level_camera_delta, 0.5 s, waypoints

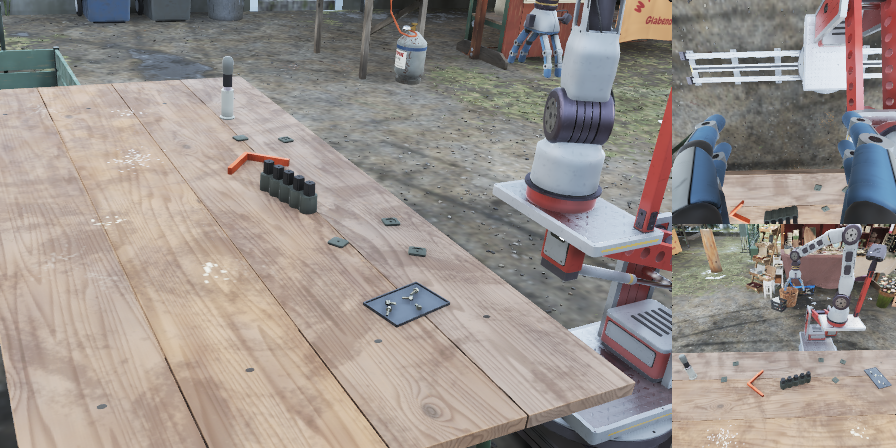R 569 465 2015, 0 100 0, 45 0 -90, 126, tips 18 -74 147, 18 74 147, -18 74 147, -18 -74 147. Base. Camera 1544, 3 44 90, 100 -7 0

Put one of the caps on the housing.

R479507491500487499485t500512500i500488500m500488500r500512500
